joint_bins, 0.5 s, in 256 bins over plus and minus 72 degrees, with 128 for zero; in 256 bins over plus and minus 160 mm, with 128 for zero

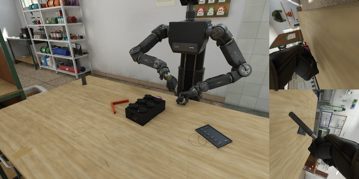R joints 60 23 -82 96 31 -29 -31, 560 88 173, 80 18 -58, -21 98 2, 0, tips 30 55 85, 16 28 62, 5 26 63, -7 23 60, -18 22 59. L joints -7 39 -41 111 7 -14 -51, 408 103 10, 84 1 -54, -1 100 0, 0, tips 14 -34 90, 16 -45 91, 6 -36 57, -8 -35 50, -18 -34 45. Torso joints 752. Base. Camera 1338 426 577, -72 -55 -42, -59 81 -5

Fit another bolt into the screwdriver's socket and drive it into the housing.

118 126 127 126 122 132 128 0 128 128 128 128 128 128 128 128 128 128 128 128 128 128 128 128 127 128 126 127 130 128 0 128 128 128 128 128 128 128 128 128 128 128 128 128 128 128 128 128 128 128
